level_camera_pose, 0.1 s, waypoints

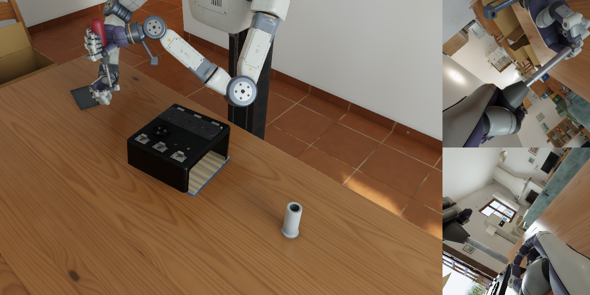R -356 690 1051, 72 -17 -67, -68 0 -73, 0, tips 18 39 106, 20 52 107, 7 45 63, -10 43 56, -22 42 51. L -402 532 1013, -68 8 -73, 72 -16 -68, 0, tips 36 -66 101, 20 -35 72, 5 -33 72, -8 -28 68, -21 -28 66. Base. Camera 1611, 0 66 75, 100 0 0
R411672513572483433432500427000t500500500i500500500m500500500r500500500l500500500 L400633503432508427572484432000t500500500i500500500m500500500r500500500l500500500 B500500500

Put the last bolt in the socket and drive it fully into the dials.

Rt501504499i501496497l501499500 L400633503433509427572483432000t497493496i502493479m500488484r498484487l499487479 B500501500
